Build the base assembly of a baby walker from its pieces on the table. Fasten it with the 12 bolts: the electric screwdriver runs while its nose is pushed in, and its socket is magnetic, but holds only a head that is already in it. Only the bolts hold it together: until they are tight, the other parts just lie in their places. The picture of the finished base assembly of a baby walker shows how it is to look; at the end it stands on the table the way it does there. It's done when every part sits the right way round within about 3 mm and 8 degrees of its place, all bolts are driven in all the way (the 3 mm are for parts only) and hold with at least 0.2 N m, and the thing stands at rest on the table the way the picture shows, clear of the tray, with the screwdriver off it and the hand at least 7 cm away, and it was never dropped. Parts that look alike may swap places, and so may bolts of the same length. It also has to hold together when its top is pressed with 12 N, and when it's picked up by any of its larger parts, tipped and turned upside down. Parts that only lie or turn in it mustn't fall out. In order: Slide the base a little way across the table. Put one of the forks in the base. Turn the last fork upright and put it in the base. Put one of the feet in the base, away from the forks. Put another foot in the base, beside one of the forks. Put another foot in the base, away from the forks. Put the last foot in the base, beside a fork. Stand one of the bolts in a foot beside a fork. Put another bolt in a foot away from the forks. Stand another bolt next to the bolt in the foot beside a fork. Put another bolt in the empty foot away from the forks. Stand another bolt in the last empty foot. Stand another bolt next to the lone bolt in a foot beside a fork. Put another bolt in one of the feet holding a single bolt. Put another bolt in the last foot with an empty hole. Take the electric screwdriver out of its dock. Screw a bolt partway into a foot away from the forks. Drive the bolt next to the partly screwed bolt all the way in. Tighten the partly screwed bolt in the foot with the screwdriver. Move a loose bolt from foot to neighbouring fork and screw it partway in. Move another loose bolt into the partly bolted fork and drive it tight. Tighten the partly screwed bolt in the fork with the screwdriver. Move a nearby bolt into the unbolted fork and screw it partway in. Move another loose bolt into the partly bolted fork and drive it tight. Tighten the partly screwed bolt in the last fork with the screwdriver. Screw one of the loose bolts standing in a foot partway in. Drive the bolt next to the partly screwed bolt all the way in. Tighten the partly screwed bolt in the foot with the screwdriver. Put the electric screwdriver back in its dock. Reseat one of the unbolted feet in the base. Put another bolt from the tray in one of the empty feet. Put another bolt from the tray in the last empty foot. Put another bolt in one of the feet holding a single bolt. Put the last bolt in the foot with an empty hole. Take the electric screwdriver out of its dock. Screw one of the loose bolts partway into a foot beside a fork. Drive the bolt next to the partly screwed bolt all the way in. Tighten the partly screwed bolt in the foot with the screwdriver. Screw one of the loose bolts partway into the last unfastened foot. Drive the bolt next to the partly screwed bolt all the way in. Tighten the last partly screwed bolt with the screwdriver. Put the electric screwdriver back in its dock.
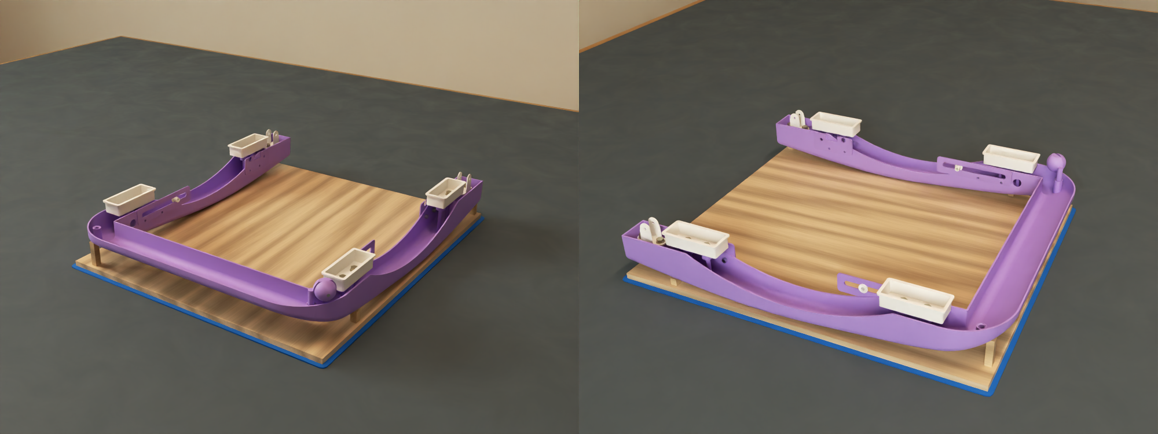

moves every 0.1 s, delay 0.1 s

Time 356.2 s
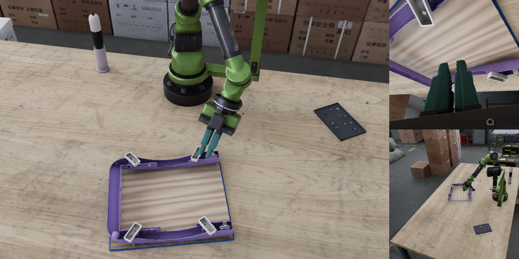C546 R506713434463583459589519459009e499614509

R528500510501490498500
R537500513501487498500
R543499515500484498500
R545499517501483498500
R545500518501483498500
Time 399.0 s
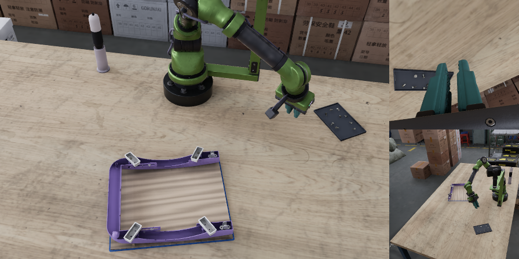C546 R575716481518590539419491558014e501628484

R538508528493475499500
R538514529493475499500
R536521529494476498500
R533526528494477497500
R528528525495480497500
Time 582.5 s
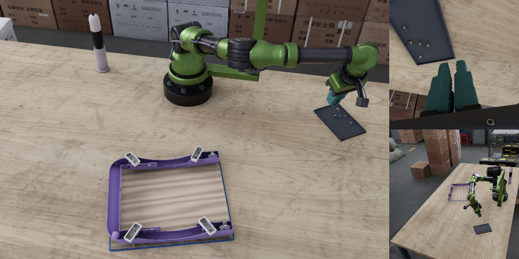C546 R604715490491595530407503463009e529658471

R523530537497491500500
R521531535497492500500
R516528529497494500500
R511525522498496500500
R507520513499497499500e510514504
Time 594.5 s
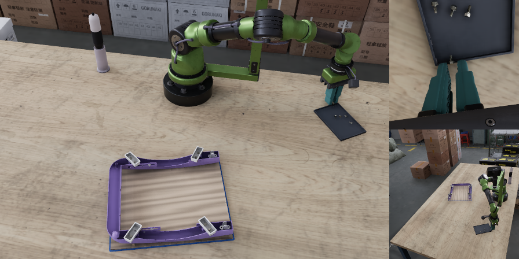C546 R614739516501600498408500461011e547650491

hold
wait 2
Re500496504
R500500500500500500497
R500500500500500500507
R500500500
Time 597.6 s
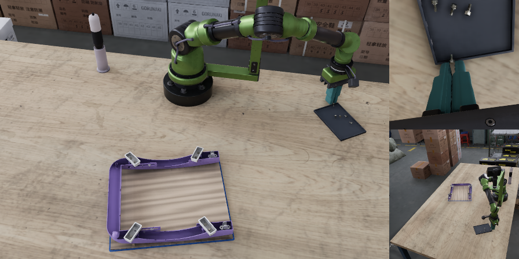C546 R614739517501600498408500461005e548649492

R498489498500501500500
R495481495500503500500
R490473489501506501500
R485467481503510502500
R479465474504513503500
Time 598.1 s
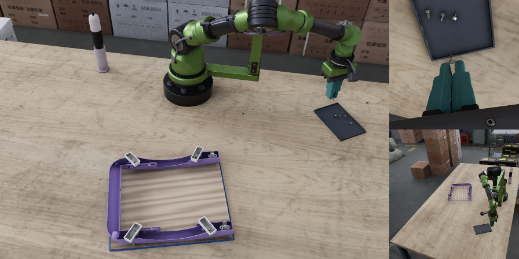C546 R610729513500600499405500467005e543644491

R474465469504515504500
R471469466504516504500e466484489
R471477466505517503500
R471486466505517503500
R471493467505517503500
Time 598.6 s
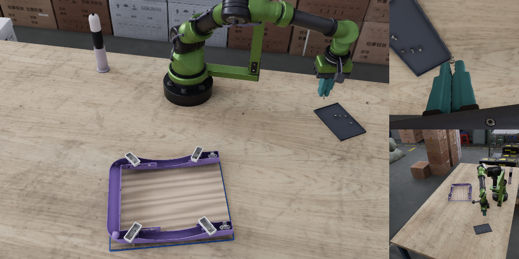C546 R596713496496600508400496496005e526634486

R470498467505517502500
R470499467505517502500
R470499468506517501500
R470500469506517501500
R470500468505516501500
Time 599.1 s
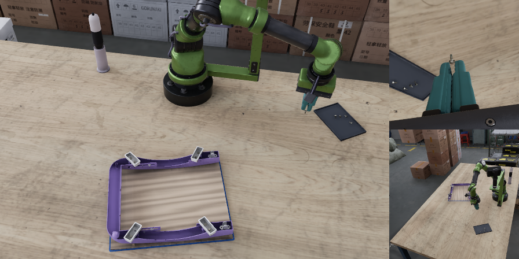C546 R580712478498598520404492528005e510631482

R470501468505516500500
R469501468506517500500
R468501469506517500500e473504493
R468500469505516499500
R468501469505516498500
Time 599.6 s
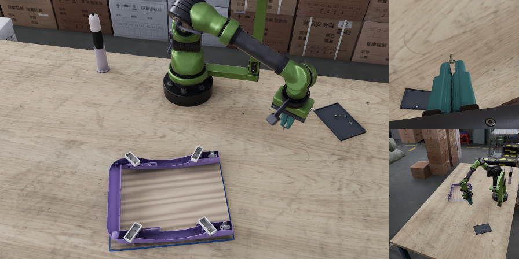C546 R563712461506595530417488555005e496632479

R468501470505517498500
R468500470505517498500
R468500471505516498500
R468500471504516498500
R467500471504516497500
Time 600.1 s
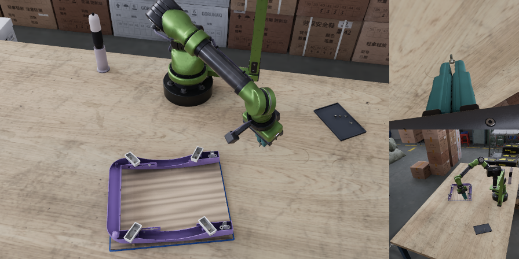C546 R545712445520592535438485577005e482635478

R467500471504516496500
R467500471504516496500
R466500472504516497500
R466500472503516496500
R466500472502517496500
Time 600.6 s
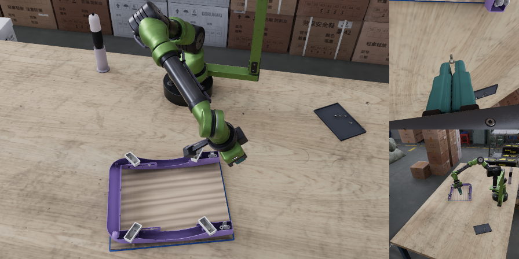C546 R527712429537587532463482591005e472639477

R466501473503517495500
R466501474503516495500
R466501474502516495500
R465500473501516495500
R464500473501516495500
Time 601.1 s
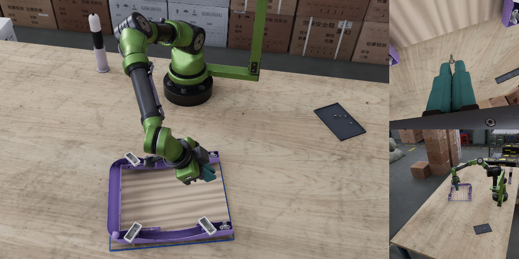C546 R508712415554582522490480597005e462646476

R464500474501516495500
R464500475500516495500e484519499
R464500476500516495500
R463500475500516495500
R463500475499516495500
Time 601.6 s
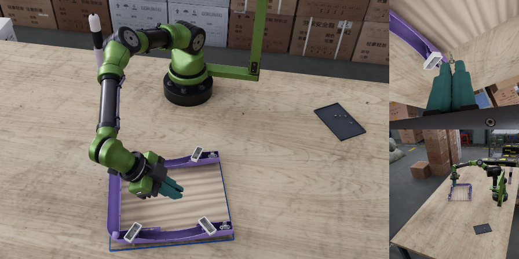C546 R488712401565575505518478596005e454655475

R464502475498516495500
R465504476498516495500
R468509479499514495500
R473515482499511496500
R481519487499508498500
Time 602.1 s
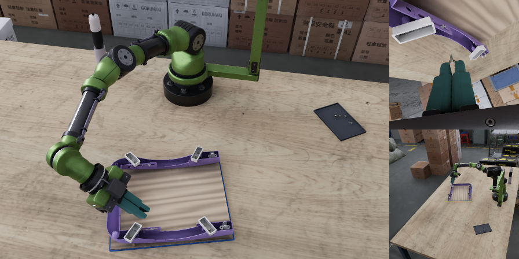C546 R469715389571569485541477588005e450667473

R489518492499505499500
R494514497499503499500
R498509499
R500504500
hold
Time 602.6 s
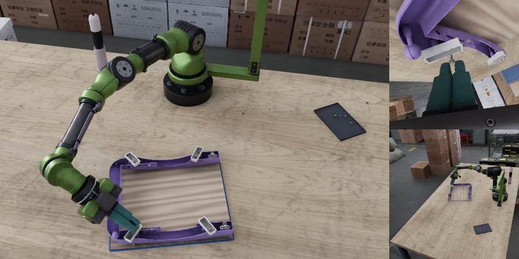C546 R465722386571567479547477585005e449675471

hold
hold
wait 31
R500502500
R501504500501499501500
R501506500
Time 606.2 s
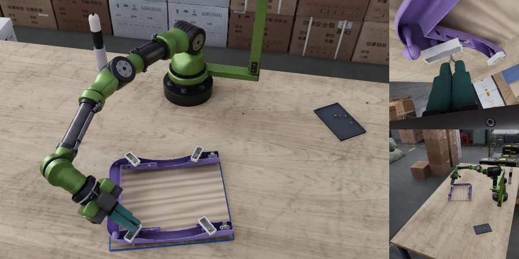C546 R465723386571567479547478585005e449675471

R501507500
R500506500
R500503500
hold
hold
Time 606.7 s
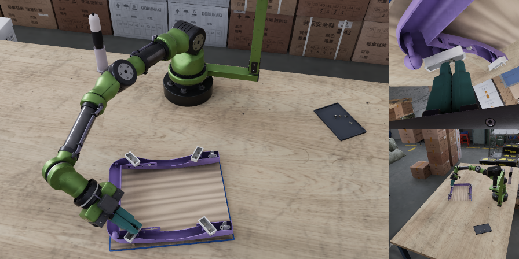C546 R465725386571568480546477586005e450676470

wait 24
R499500500501501499500
R499500500501502498500
hold
hold
hold
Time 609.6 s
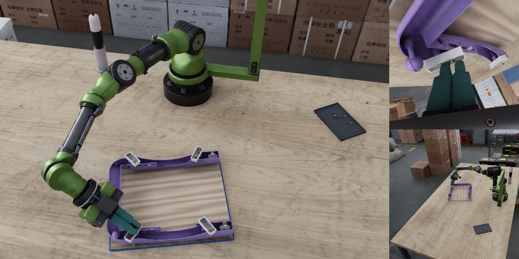C546 R465725386571567479547476585005e450677471

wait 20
R500501500
hold
R500502500
R500502500
R500502500
hold
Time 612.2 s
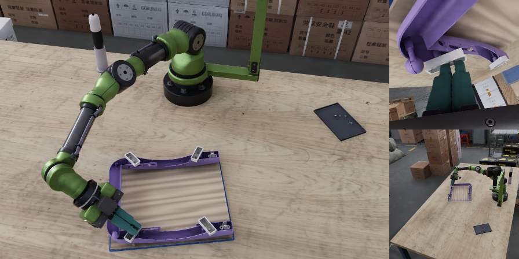C546 R465726386571567479547476585005e450677471

hold
hold
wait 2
Re504497498
hold
hold
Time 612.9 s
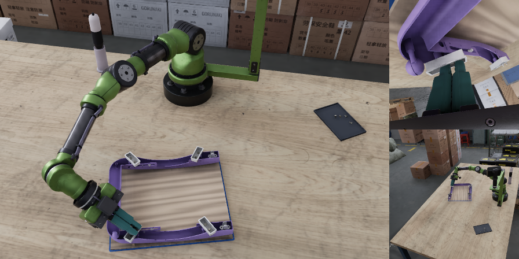C546 R465726386571567479547476585005e450677470

hold
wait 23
R500499500500501501500
hold
hold
hold
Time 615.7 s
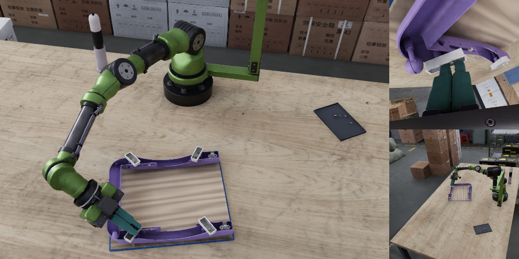C546 R465726386571567479548476584005e450675471

hold
hold
R500500500500500500514
R500500500500500500504
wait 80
R500499500
R500497500
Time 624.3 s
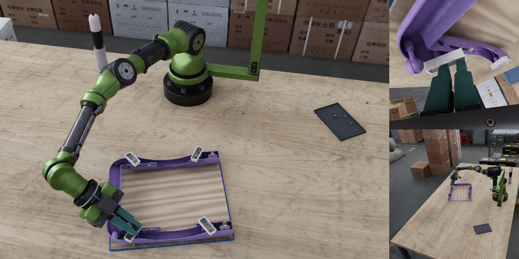C546 R465726386571567479548476584009e450675471

R499492501500500501540
R496485504501501501540
R492478509501502502540
R486471515502503503540
R481467522503504504540
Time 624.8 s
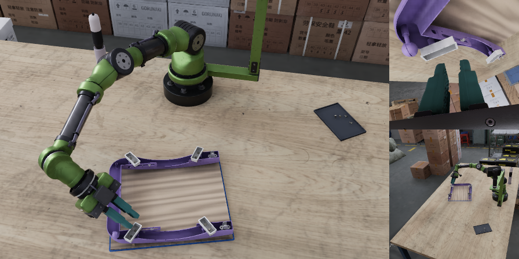C546 R463718389569569478550476583024e448669473

R476466528504505505530
R473466533504505506500
R472466535504505507500
R473469537505506507500
R474473538505506506500
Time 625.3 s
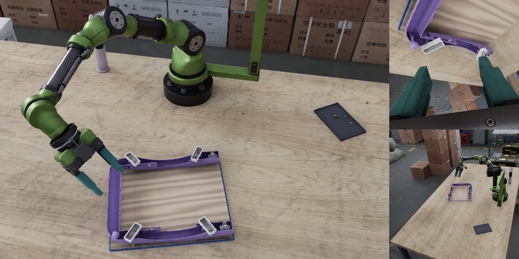C546 R449700405558578477561477576061e444648489

R475480539505506506500
R476488539505506507500
R477494539505505507500
R478498539506505506500
R479500540506505506500e518479516
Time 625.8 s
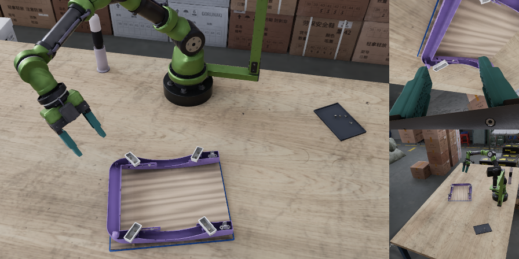C546 R436692426545586478572479566061e447632505

R480501541505505506500e523478513
R481500542505505506500e523481512
R482500542506506506500
R484499542506506506500e521485511
R485499543506505506500
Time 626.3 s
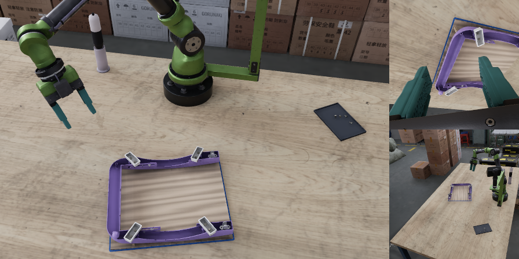C546 R426692449533593482581482555061e458622513

R487499543506504506500e520489510
R486500544506505506500
R488500543506505506500
R490501544507505505500e516492509
R491501544507505505500
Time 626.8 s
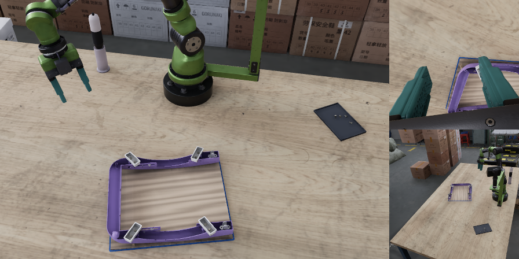C546 R419692473521597490588486545061e468615520

R491500544506505505500
R492499546506505506500
R494500546507505505500
R495500545507505505500
R497500545507505505500
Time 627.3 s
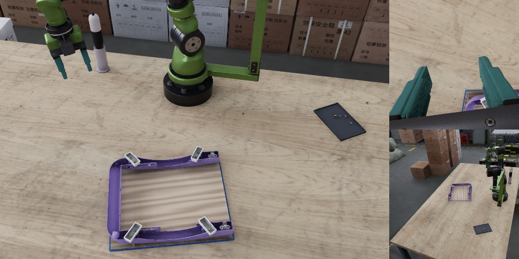C546 R415692497511599500593489535061e476612526

R498500544507504505500
R498501544507504505500
R499500545507505504500
R500500545507505504500
R502500545507504504500
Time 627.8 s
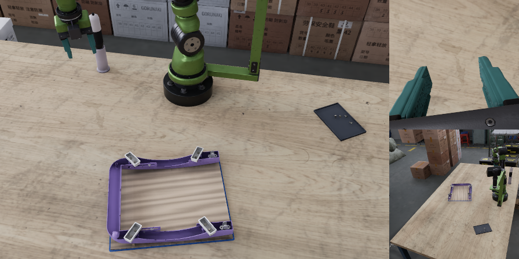C546 R414692522503599512596494526061e484610531

R504500545507504504500
R505502544507504504500
R505506542507504504500
R505510538507504503500
R505515530506503503500
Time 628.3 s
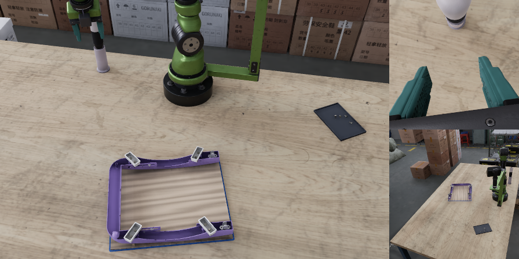C546 R417694546497597524598499518061e490610534

R504517520
R502516511502501501500
R500512505
R500507502
hold
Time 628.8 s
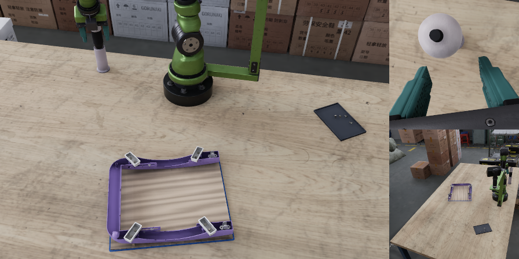C546 R418702554495596529599500515061e489610534

R500501500
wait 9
R500500501
R499499504
R498498510
R497497516
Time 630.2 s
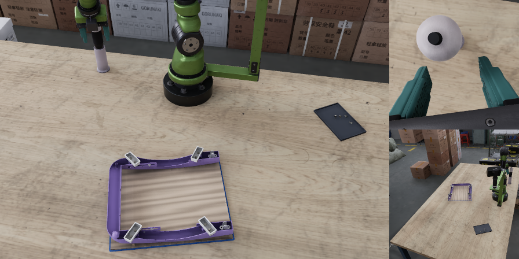C546 R418702554495596529599500515061e489610534

R497496519501500499500
R497496520
R497497518
R498498512
R498499506
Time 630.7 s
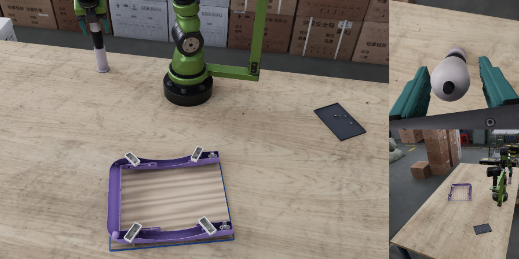C546 R416701564496595529599499515061e487610534

hold
R500500501500500500460
R500500500500500500460
R500500500500500500460
hold
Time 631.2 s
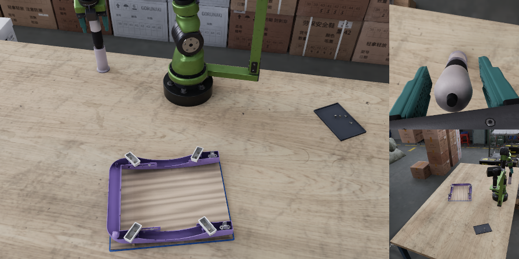C546 R416700566496595529599499515061e486610534

R500500500500500500460
R500500500500500500461
hold
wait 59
R501497500
R501493500
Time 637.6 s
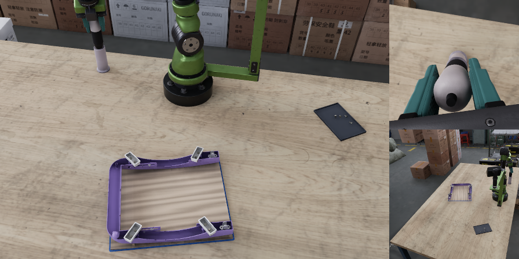C546 R416700566496595530599499515038e486610534

R500484499
R499473499
R499466500
R500463500e514500509
R500462499
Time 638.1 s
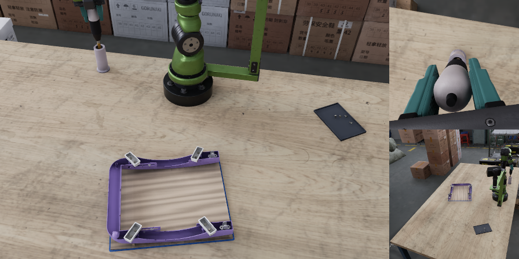C546 R416688566496596529599499515038e491610536

R499462498
R499462498501503500500
R498462493501506500500
R496465486500510500500
R495470481500513500500
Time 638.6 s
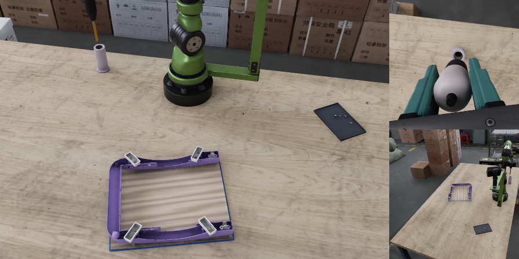C546 R415668563498595530600499509038e494610538

R495479477500516500500
R495488475500518500500
R495495474500518500500
R496498474500518500500
R498499473500518500500
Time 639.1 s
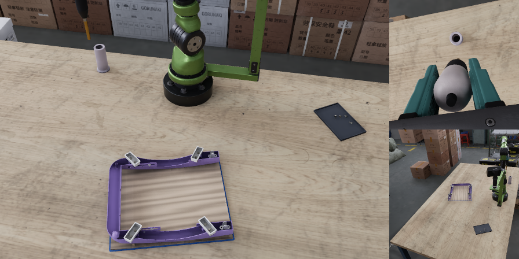C546 R413660550508595529598499478038e487610533

R499499473500518500500
R499499473500518501500
R499499473500518501500
R500499472500518500500
R501499472499518500500
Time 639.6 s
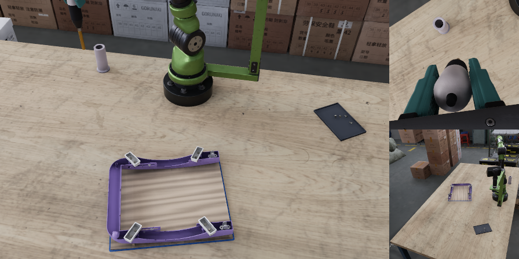C546 R412660535516595525584500446038e481611528

R502499472499518500500
R503499471500518500500
R504499471500519500500
R504500472500519500500
R505500473500518500500
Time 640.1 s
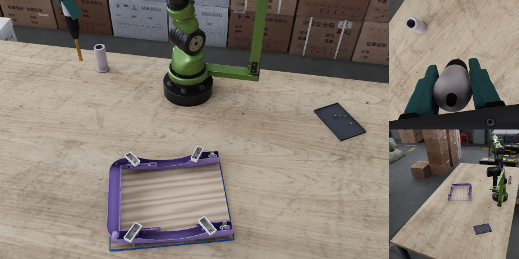C546 R413660520524595518561499420038e476612524

R506499473500518500500
R507499473500518500500
R507499473500518500500
R508499472499518500500
R508499473500518500500
